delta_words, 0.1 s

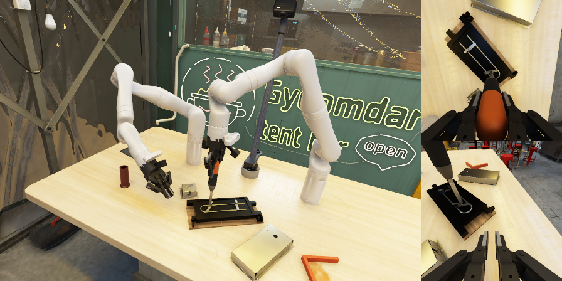R -127 621 815, 65 60 -46, -58 0 -81, 12. L 53 495 815, 0 100 0, -50 0 -86, 35. Camera 1484, 3 42 91, 100 -8 0

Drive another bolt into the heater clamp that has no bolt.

R right 0 tipaway 0 L down 3 tipaway 0 close 9
